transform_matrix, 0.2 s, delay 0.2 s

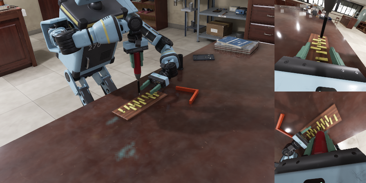R 557 -108 236, 0 -1 -100, -35 -94 1, 33. L 551 -48 65, 0 -98 -20, -100 0 0, 66. Base. Camera 1437 -889 731, -66 58 -48, 69 72 -8
right matrix: 0.937 -0.350 -0.005 0.557 -0.350 -0.937 -0.006 -0.108 -0.002 0.007 -1.000 0.236; gripper: 0.033
left matrix: 0.004 -1.000 0.000 0.551 -0.205 -0.001 -0.979 -0.048 0.979 0.004 -0.205 0.065; gripper: 0.066
base: 0.000 0.000 0.000

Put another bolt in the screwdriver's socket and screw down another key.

right matrix: 0.937 -0.350 -0.005 0.557 -0.350 -0.937 -0.007 -0.142 -0.002 0.008 -1.000 0.216; gripper: 0.000
left matrix: 0.015 -1.000 0.014 0.550 -0.551 -0.020 -0.834 -0.097 0.835 0.005 -0.551 0.046; gripper: 0.088
